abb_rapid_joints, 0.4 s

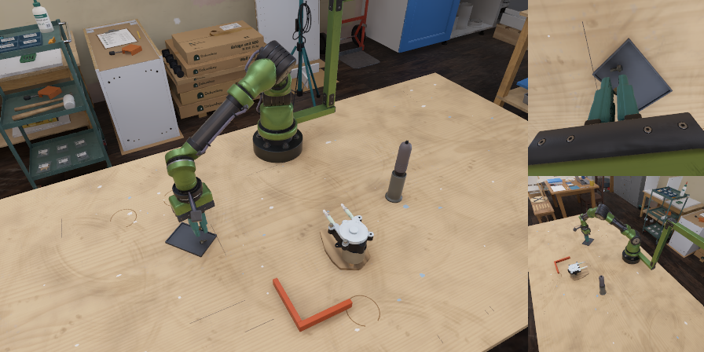R joints 21 47 -48 94 21 70 73, 274 -363 47, 1 4 -100, 9 -100 -4, 11. Camera 960 -464 783, -70 30 -65, 42 90 -4
MoveAbsJ [20.9,46.7,-47.6,94.2,21.3,70.0,73.4], vmax, fine, tool0;
g_MoveTo 10.8;

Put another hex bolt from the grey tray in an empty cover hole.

MoveAbsJ [20.0,41.8,-45.2,91.0,12.8,82.0,68.0], vmax, fine, tool0;
g_MoveTo 0.0;
